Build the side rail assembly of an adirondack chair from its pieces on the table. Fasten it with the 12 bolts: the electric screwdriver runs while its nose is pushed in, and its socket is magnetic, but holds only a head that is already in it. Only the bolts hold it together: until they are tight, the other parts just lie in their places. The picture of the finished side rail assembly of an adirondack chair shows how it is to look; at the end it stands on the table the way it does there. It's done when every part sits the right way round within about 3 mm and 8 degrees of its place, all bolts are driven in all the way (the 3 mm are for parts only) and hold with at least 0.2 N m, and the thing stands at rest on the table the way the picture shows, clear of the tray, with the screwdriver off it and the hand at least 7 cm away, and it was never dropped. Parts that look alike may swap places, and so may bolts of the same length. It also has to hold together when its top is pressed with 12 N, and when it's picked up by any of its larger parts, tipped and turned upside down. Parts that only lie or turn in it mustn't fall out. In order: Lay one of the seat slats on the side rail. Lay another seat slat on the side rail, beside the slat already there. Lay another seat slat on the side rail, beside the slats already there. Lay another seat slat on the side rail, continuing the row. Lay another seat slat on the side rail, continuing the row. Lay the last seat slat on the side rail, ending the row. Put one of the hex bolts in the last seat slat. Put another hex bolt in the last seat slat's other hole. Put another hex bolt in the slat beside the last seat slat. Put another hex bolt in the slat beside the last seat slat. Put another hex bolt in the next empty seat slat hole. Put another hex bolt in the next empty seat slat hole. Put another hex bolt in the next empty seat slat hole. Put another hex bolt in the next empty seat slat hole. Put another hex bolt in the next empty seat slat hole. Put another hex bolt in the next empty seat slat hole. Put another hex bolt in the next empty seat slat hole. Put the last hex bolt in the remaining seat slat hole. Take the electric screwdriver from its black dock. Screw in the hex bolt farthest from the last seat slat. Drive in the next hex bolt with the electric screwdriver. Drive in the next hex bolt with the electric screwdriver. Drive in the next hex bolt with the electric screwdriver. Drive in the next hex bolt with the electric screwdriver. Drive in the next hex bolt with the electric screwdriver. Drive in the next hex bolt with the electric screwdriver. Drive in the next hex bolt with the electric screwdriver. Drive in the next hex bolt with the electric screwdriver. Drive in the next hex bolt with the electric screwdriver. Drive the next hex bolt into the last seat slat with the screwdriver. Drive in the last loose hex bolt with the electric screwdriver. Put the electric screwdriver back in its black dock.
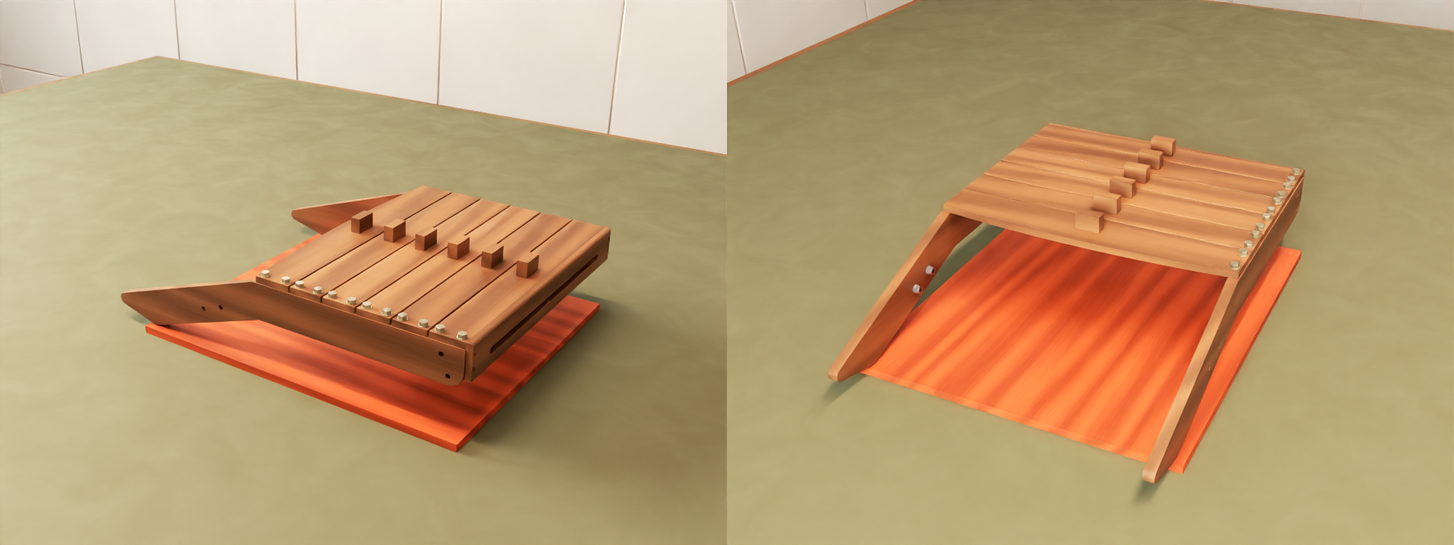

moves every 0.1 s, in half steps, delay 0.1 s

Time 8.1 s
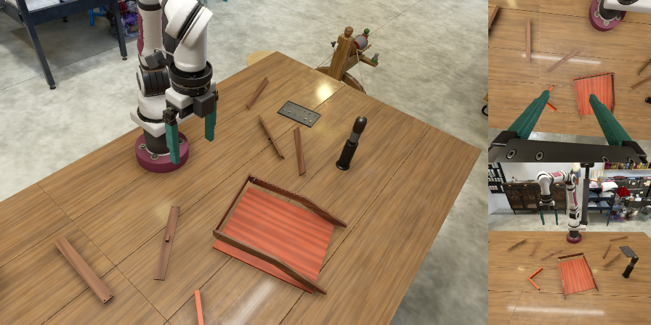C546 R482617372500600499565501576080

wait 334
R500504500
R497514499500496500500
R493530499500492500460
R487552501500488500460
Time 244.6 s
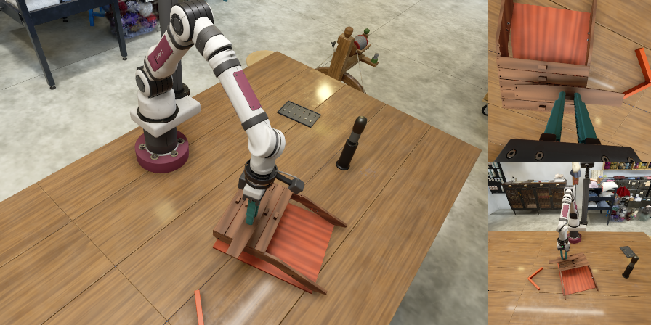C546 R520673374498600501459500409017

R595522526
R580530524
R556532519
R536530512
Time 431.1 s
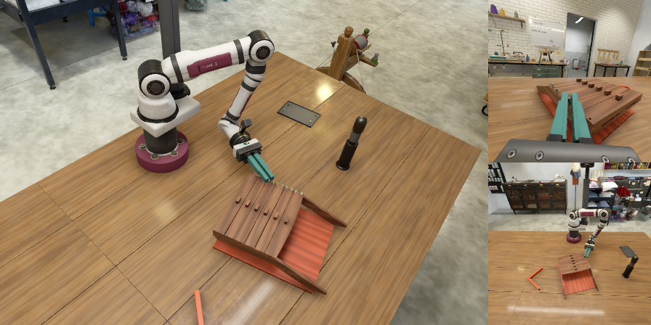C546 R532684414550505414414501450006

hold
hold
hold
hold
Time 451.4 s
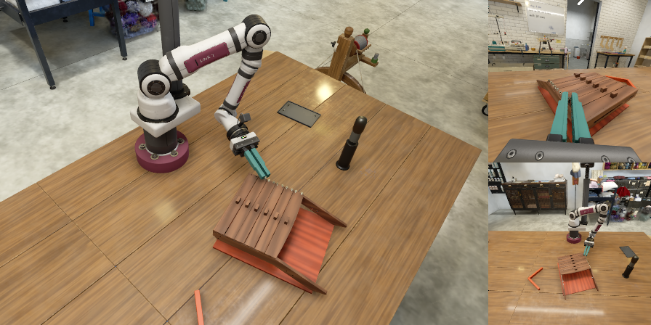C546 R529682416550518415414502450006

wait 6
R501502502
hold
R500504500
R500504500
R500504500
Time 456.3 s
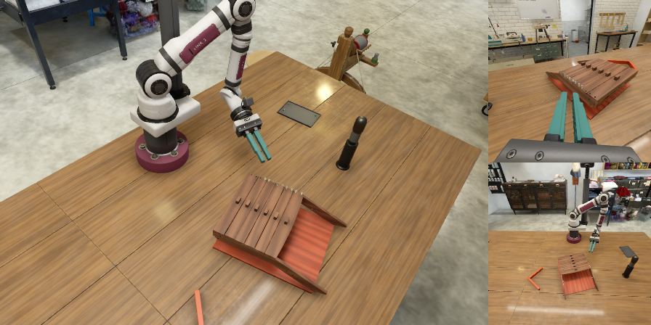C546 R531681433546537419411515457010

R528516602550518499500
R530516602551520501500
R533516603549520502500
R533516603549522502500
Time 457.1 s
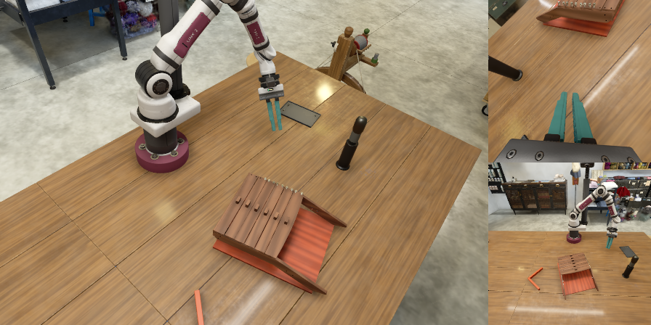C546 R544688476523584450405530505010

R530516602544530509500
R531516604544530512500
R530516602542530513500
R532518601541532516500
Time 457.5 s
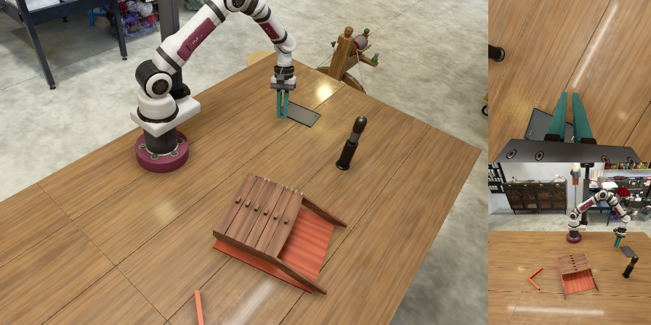C546 R550691498508596475407517534010

R529518596538532518500
R525514585532528516500
R521510569527522512500
R514508549521516509500
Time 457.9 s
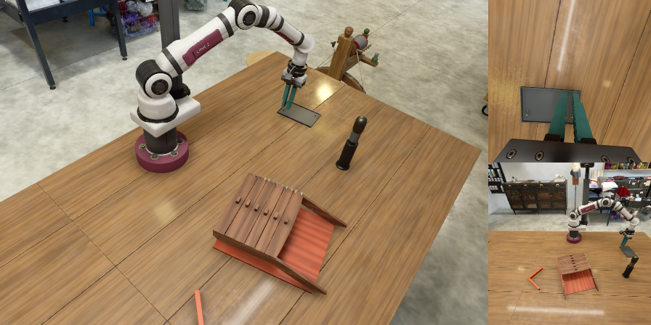C546 R556695518493600499417495556010

R510504529512510505500
R505502513505504502500
R502500503
hold
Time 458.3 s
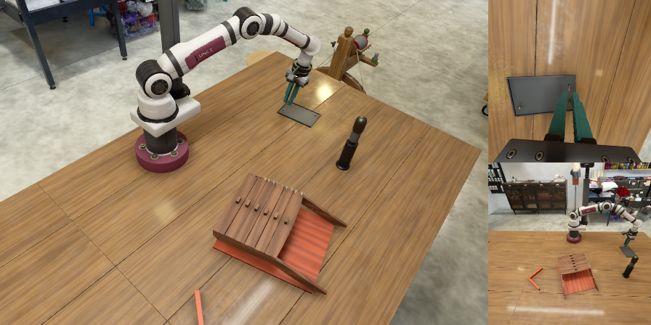C546 R558696525488599509422486561010

hold
hold
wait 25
R496504498
R493512495
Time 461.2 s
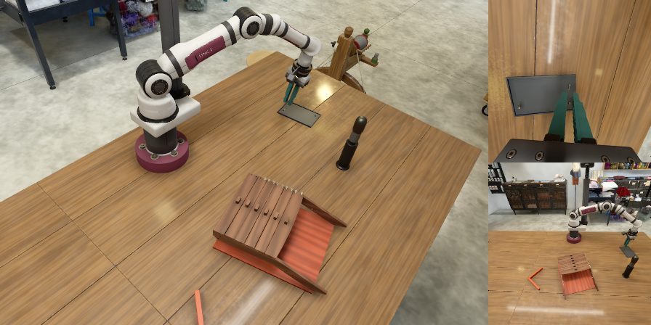C546 R558696525489599509422485561010

R490520490500502500500
R485528486
R486528487
R493524492
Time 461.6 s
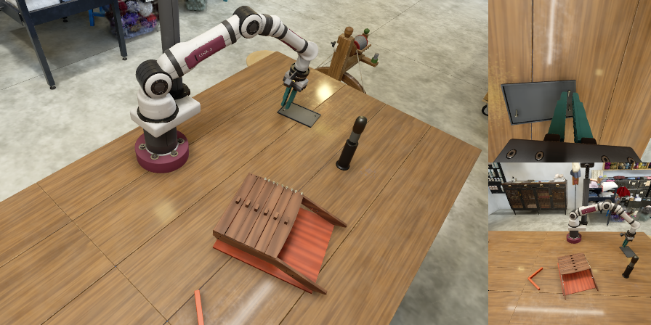C546 R555700522489599509423485562010

R498516497
R499508498
R498504501
hold
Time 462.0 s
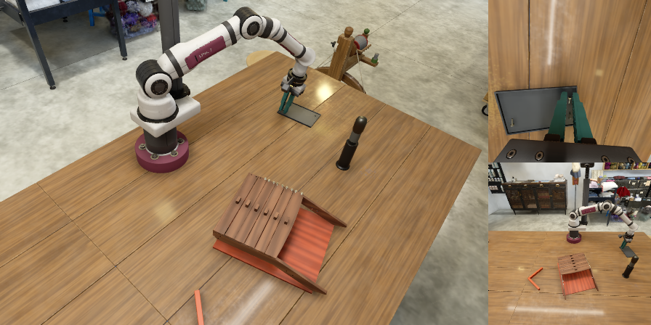C546 R554703521489599510423485562010

hold
R500502500500502500490
hold
hold
hold
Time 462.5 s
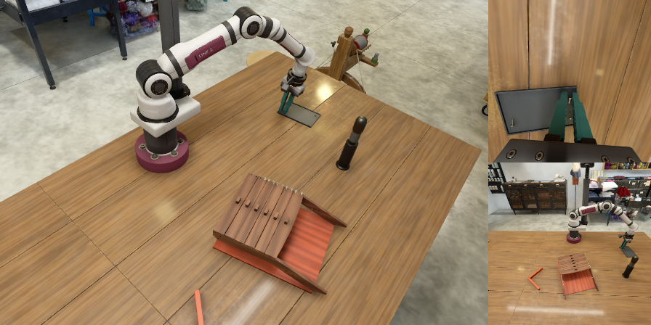C546 R555703521489599509423486563007

R498502501
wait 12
R500500500
R499496498500498500500
R498488492499496498500
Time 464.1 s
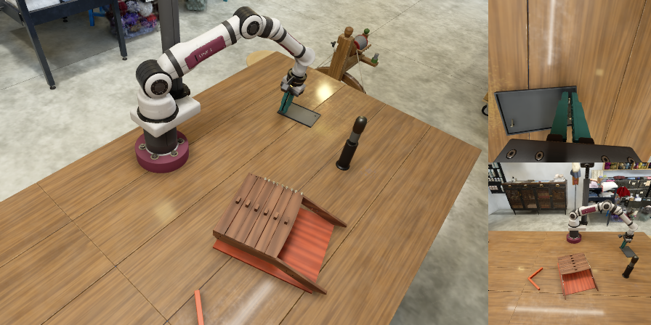C546 R554703522489599509423485563006

R494480478493492495500
R491476459483486491500
R486472439474476487500
R481470421468470484500
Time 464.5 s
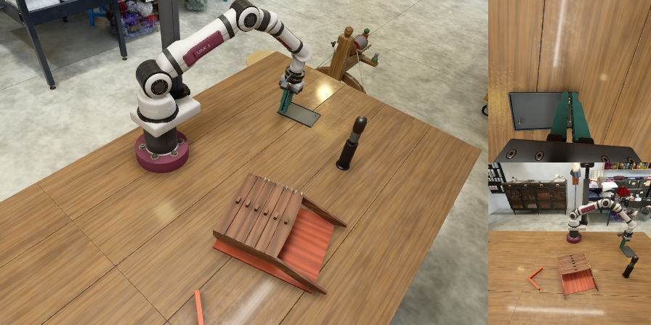C546 R553699515494600501418494557006

R478472409461466483500
R478474400457464485500
R478474395454464487500
R478474395452464488500
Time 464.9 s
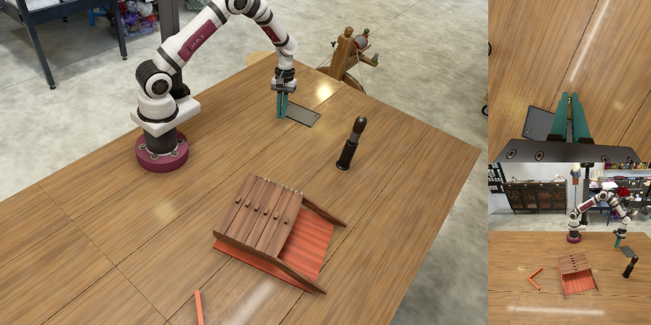C546 R548693496509596475407517532006

R479474397450464489500
R479474397449466492500
R479474397447470496500
R478474395445472497500
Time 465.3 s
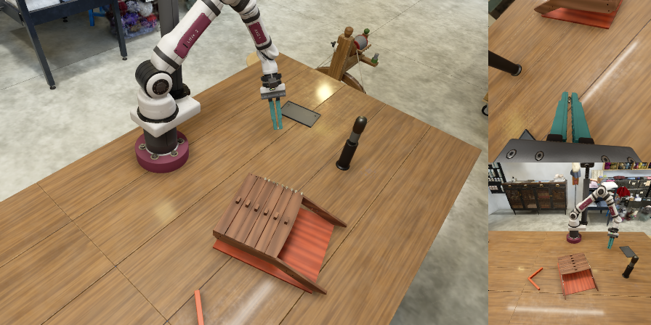C546 R543688474526582449404529498006

R479474397445472497500
R479474397444474499500
R477474398444478502500
R477474398442480503500
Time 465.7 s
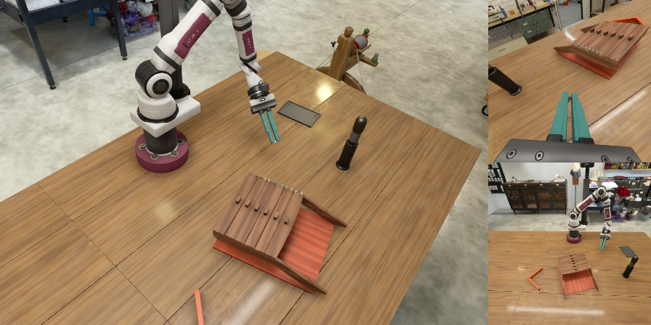C546 R539683455538561430407525472006

R479476402442482503500
R480480412446486503500
R483488429458490503500
R487494448469494502500
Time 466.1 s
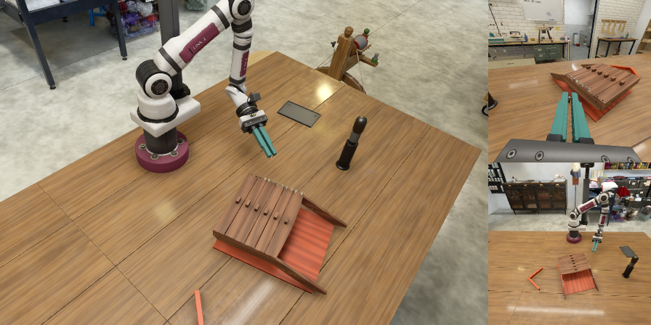C546 R534679433547528417412505452006

R491500468480496502500
R497504486489498501500
hold
hold
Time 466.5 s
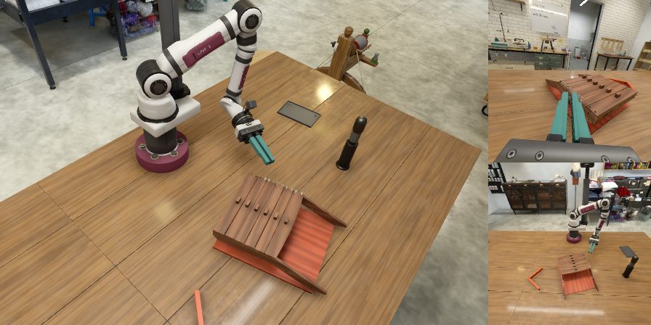C546 R533679427549518415414498449006

hold
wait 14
R498500497
R494500494
R490500487
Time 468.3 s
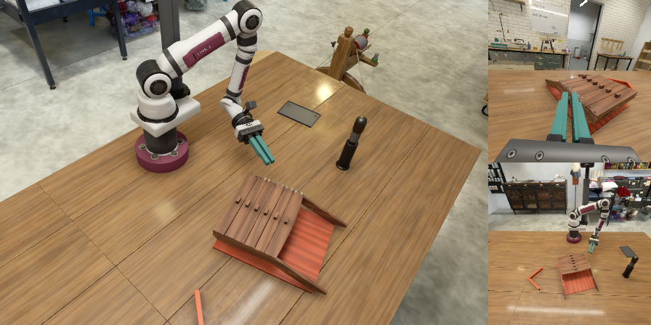C546 R532679426549518415414498449006

R484502479
R480502472
R476502470
R479502475
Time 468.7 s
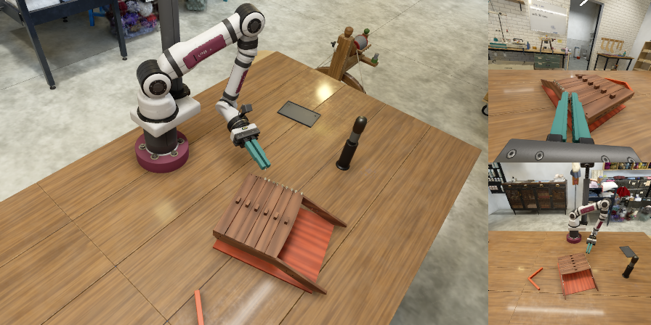C546 R529679422550518415414498449006

R485506481
R493508488
R497508495
R500508500
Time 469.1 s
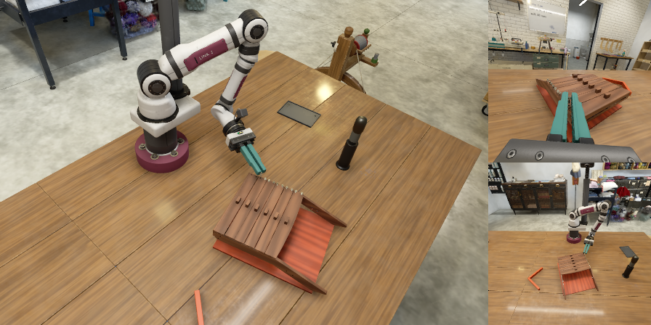C546 R526681418549518415414498449006

R500508500
R500506500
R500506500
hold
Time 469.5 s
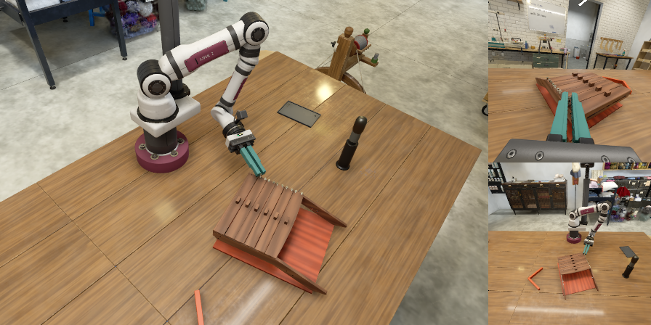C546 R526682418549518415414498449006

R500502500
R500502500
hold
hold
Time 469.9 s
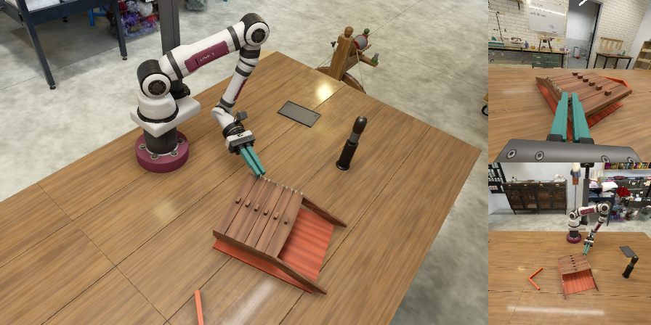C546 R526683418549518415414498449006

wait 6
R499500498
R497502499
R497504499
R500504500
R500504500
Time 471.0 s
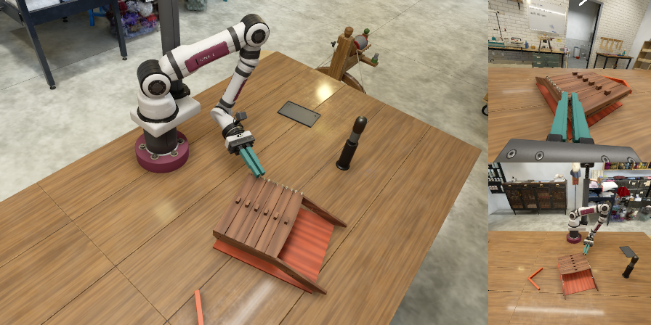C546 R526683418549518415414498449006

R500504500
hold
hold
hold
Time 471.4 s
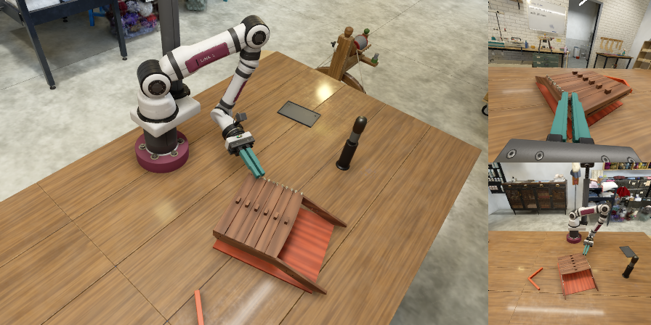C546 R526684418549518415414498449006

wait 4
R500500500500500500514
R500500500500500500504
hold
hold
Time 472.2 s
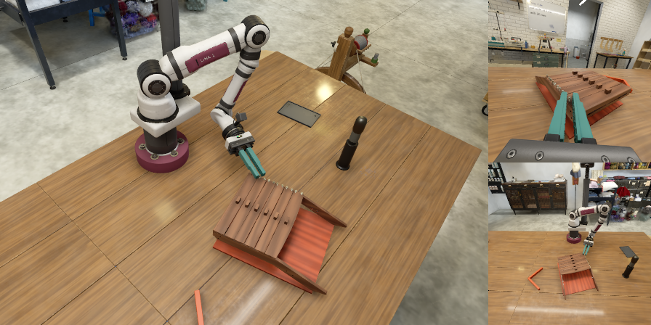C546 R526684418549518415414498449010

hold
hold
hold
hold
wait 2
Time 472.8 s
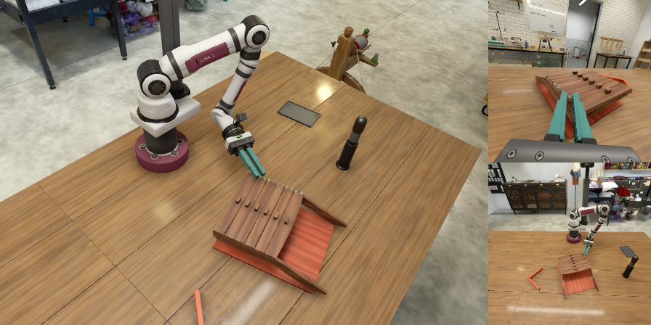C546 R526684418549518415414498449010

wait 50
R498496504
R496492509501502497500
R496488518503504494500
R498486529506508485500
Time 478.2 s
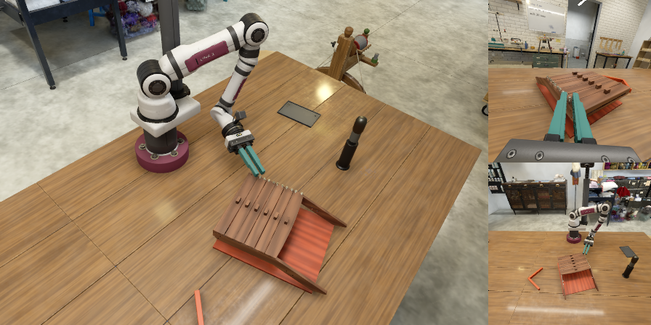C546 R525683419549518415413499450010

R503486542510516473500
R509490552514524460500
R517500562519532448500
R522508568523536439500
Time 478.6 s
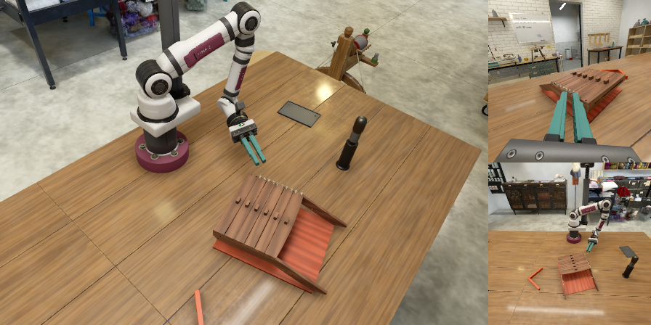C546 R526680429541515410410524463010

R523512570525538435500
R523512570524538433500
R525512569523538434500
R526512570523538434500
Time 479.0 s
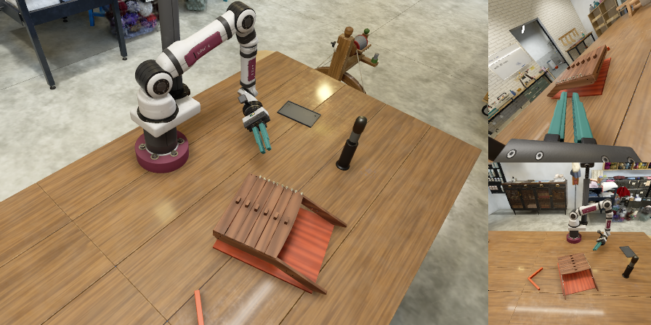C546 R531682444521516404427568496010

R523512570523540434500
R523512570524542433500
R522512568524542436500
R525510569522542437500
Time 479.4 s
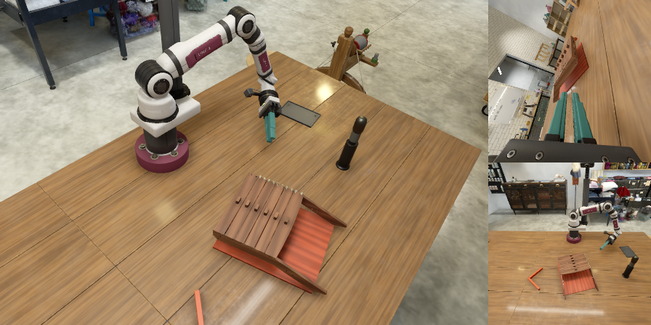C546 R536684459502527404471592526010

R525510569522544437500
R523510570522548437500
R522512568521550440500
R525512569522550442500
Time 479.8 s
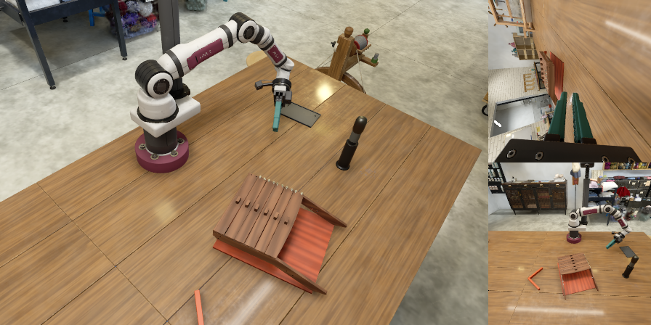C546 R541686474486545412526588541010

R525512569524552445500
R526512570525554447500
R526514570526556448500
R524512571527558450500
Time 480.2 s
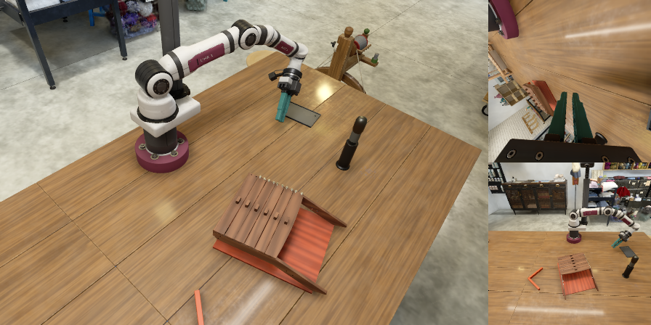C546 R545688490477566429572561533010

R525512573526562453500
R528512574528562456500
R529514576531564462500
R530512577535566464500
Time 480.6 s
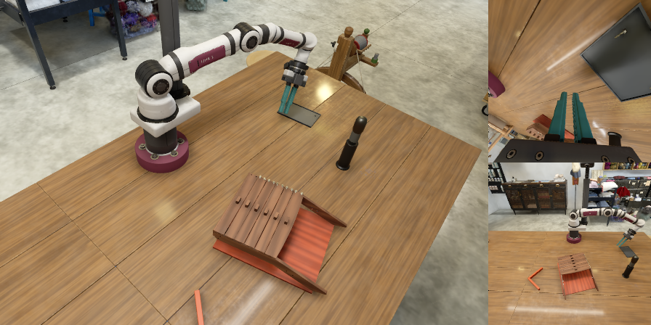C546 R550691506477586455596528503010

R530514577537566468500
R529512576538564474500
R526510570535560480500
R522506559531550485500
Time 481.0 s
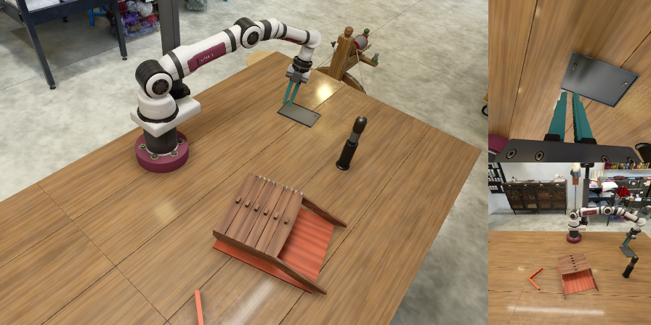C546 R555694522483598488592512462010

R516506541524536489500
R512504525517522493500
R509502511507512496500
R504500502
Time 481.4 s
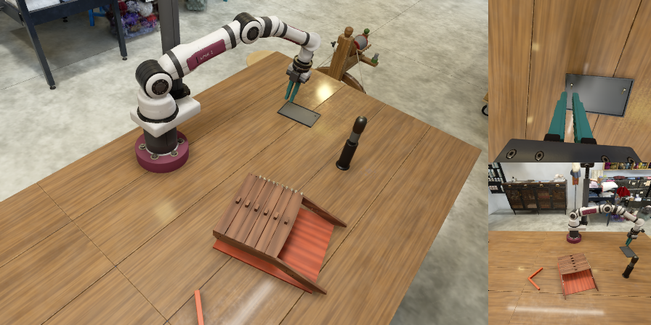C546 R558695530489599506581513443010

R500500500502500499500
hold
hold
hold
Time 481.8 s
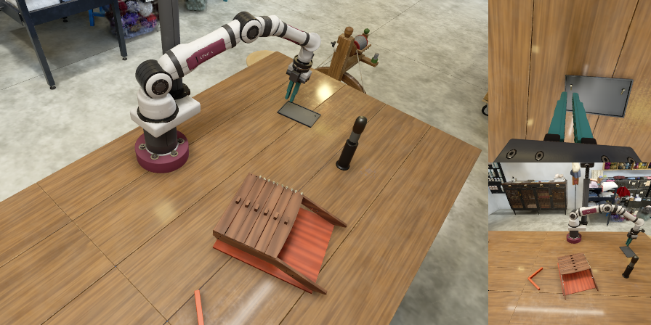C546 R559695531489599507581513443010

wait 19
R502506503
R505514509500498500500
R509524516
R511530519500496500500
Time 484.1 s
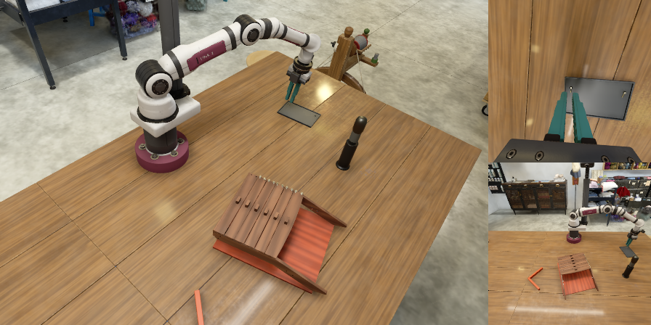C546 R559697532489599507582513444010

R508528514
R506524506
R504516502
R503510501
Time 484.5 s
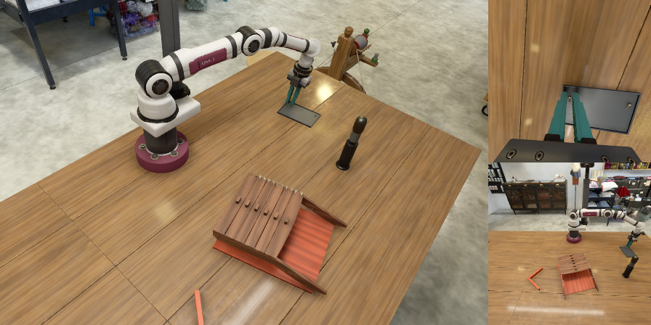C546 R561703534489599506582513445010

hold
hold
R501502502500500500490
hold
hold
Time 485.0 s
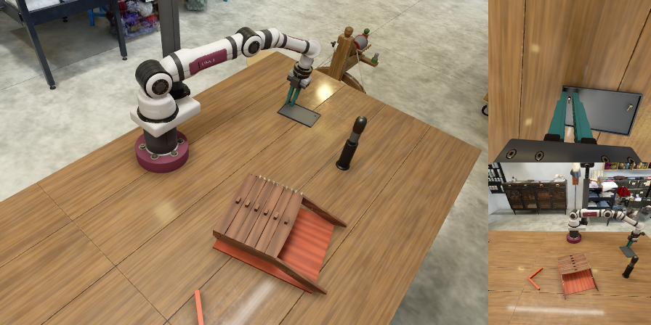C546 R561703534488599506582513445010

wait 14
R502502499
R502498499
R500492496497496499500
R496482484494488501500
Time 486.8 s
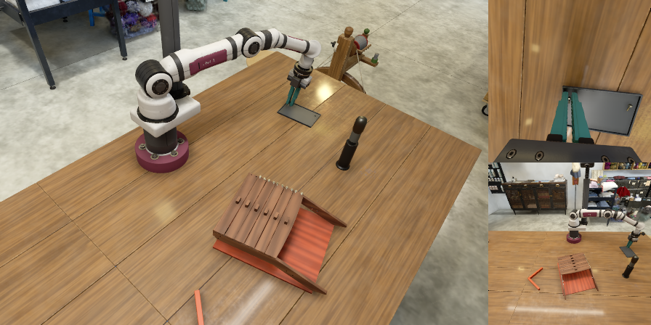C546 R561703534488599506582513445006

R491478473486476503500
R485478453477462508500
R479478438472448511500
R476480429469440518500
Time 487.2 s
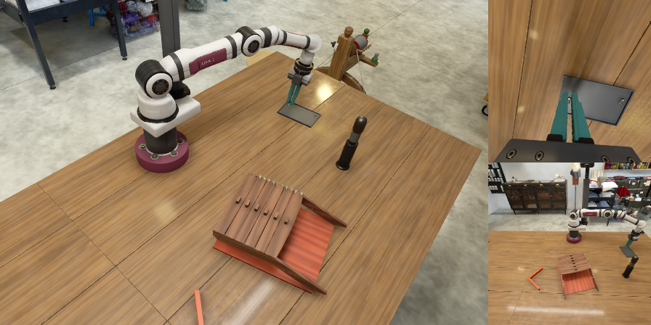C546 R559699528486599495591511459006

R474482423464434522500
R472484419465434527500
R472484419467434530500
R473482421470434536500
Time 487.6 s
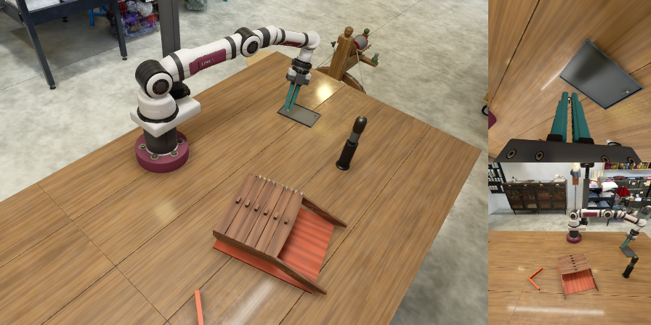C546 R555695512482592465598520501006

R474482423470436540500
R475482424471438542500
R475482424472440544500
R475482424474442547500
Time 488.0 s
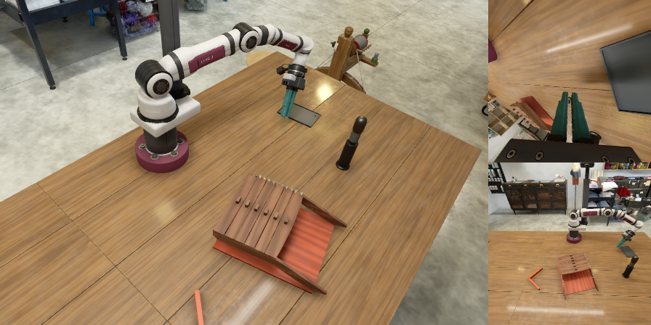C546 R550691496482576438579549537006

R476482426474444552500
R477482428475444553500
R478484429475446553500
R478484429474450556500
